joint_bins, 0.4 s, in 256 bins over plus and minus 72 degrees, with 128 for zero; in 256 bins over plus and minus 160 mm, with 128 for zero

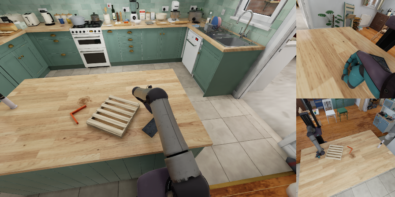R joints -9 74 10 50 141 -91 -1, 626 -2 11, 19 -33 -93, -82 -57 3, 0, tips 18 38 106, 19 53 108, 7 44 69, -10 41 61, -22 40 56. Torso joints 641. Base. Camera 24 144 769, 70 -9 -71, -13 -99 0

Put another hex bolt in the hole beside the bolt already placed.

120 120 126 142 115 141 126 0 128 128 128 128 128 128 128 128 128 128 128 128 128 128 128 128 128 128 128
